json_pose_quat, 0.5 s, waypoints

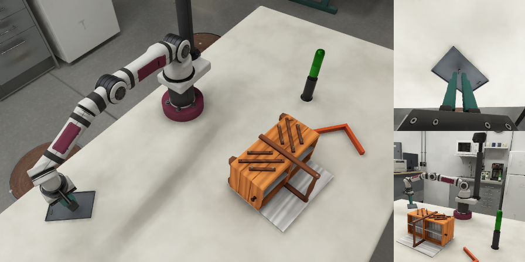R 19 -561 39, -17 3 -98, -14 -99 0, 10. Camera 645 -603 921, -44 45 -78, 77 64 -6
{"arm": {"position": [0.019, -0.561, 0.039], "rotation": [0.007, -0.994, 0.070, 0.088], "gripper": 0.010}}

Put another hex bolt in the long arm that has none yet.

{"arm": {"position": [0.020, -0.559, 0.017], "rotation": [0.006, -0.993, 0.081, 0.091]}}
